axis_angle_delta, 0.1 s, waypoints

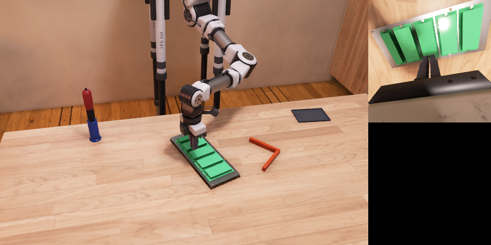R 794 -137 71, -3 8 -100, 95 30 0, 6. Base. Camera 1745 -377 894, -79 17 -59, 20 98 0

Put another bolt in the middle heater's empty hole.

position: 0.8 -2.2 -1.7; rotation: 0.97 0.23 0.00 4.9; gripper: 0.0
base: 0.0 0.0 0.0
